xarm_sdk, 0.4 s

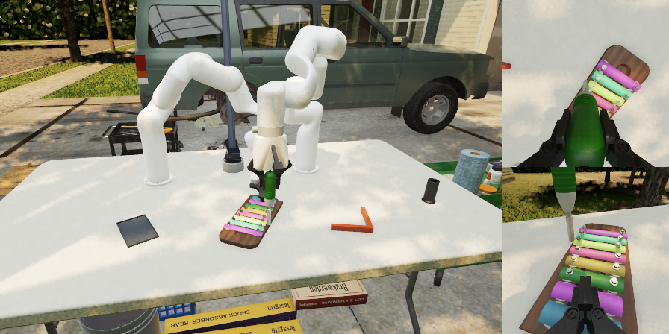R 342 67 805, 90 -27 -33, -29 -96 0, 0. L 490 56 936, 1 1 -100, 0 -100 -1, 35. Camera 1308 -144 1360, -90 16 -41, 17 99 0
right.set_servo_cartesian([341.8, 66.9, 804.8, -179.3, -70.5, -17.3])
right.set_gripper_position(0)
left.set_servo_cartesian([490.1, 56.1, 936.2, -179.5, -0.8, 0.0])
left.set_gripper_position(338)

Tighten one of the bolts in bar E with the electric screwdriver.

right.set_servo_cartesian([341.5, 65.7, 799.9, -180.2, -69.9, -16.3])
left.set_servo_cartesian([488.9, 55.4, 936.2, -179.5, -0.8, 0.0])
left.set_gripper_position(0)
